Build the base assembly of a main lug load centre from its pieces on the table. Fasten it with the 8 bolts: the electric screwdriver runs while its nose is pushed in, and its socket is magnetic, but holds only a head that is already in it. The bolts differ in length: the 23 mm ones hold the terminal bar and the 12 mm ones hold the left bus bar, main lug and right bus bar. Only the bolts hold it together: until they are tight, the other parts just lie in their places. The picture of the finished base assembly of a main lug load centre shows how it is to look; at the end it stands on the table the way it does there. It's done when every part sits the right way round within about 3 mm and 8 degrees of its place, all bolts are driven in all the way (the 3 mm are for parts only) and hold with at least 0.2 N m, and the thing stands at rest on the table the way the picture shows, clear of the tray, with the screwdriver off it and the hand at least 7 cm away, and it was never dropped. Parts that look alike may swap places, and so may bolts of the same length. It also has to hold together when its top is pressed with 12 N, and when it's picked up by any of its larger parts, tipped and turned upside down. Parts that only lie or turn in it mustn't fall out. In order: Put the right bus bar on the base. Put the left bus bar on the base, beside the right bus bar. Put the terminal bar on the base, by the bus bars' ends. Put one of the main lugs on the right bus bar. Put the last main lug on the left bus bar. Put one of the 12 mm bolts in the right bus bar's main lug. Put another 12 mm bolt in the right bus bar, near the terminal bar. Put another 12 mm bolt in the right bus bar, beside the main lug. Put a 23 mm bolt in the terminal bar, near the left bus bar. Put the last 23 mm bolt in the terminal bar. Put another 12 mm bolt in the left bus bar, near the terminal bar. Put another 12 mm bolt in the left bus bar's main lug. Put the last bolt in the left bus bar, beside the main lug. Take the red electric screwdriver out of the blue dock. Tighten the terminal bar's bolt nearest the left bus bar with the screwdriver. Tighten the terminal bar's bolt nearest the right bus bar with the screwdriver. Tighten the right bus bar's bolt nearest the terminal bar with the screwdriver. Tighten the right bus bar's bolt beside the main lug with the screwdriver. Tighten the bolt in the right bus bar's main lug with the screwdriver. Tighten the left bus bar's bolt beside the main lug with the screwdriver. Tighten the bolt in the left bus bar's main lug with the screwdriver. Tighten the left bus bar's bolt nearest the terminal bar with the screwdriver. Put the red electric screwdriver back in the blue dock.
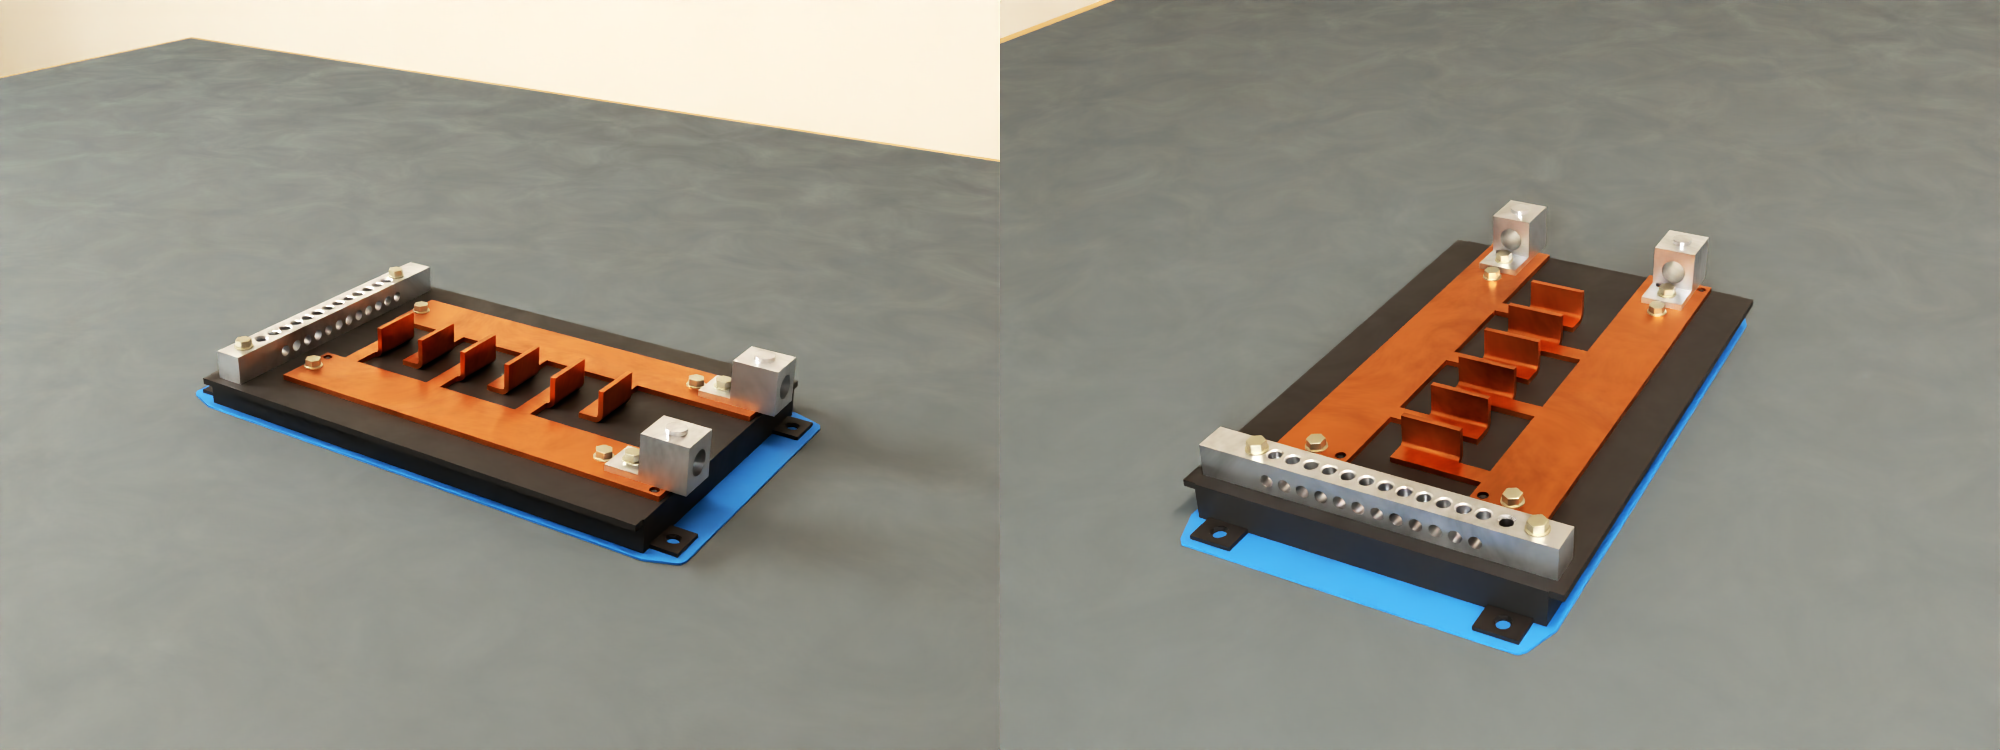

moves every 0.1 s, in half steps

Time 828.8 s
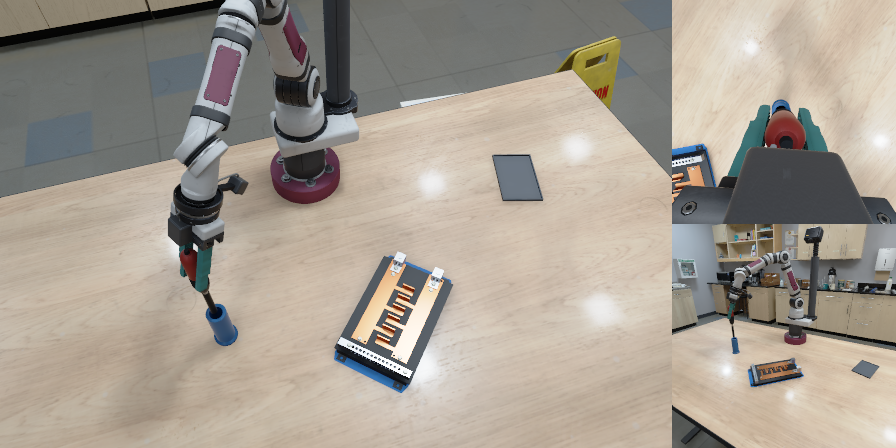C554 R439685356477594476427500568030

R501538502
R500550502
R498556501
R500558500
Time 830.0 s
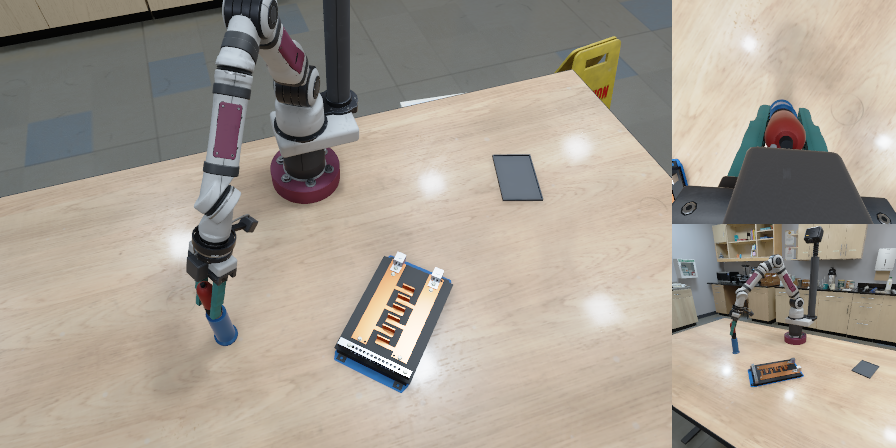C554 R439710356478594476427500568030

hold
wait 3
R501500496498500500525
R501502496
hold
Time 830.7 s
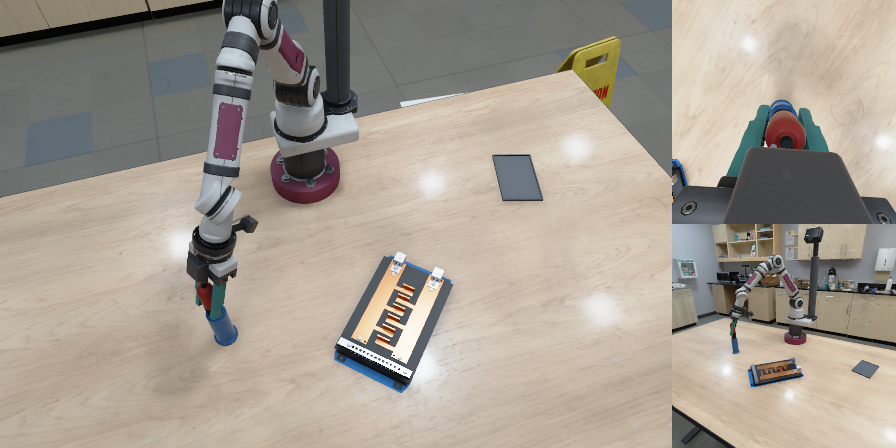C554 R439710355477594476427500568038

hold
hold
hold
hold
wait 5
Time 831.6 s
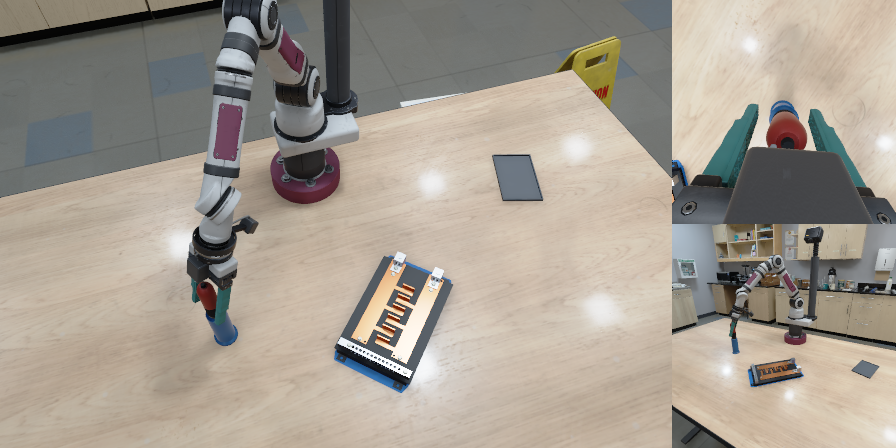C554 R439711355478594475427501568055

R501496504
R506490510
R515480516
R521470522
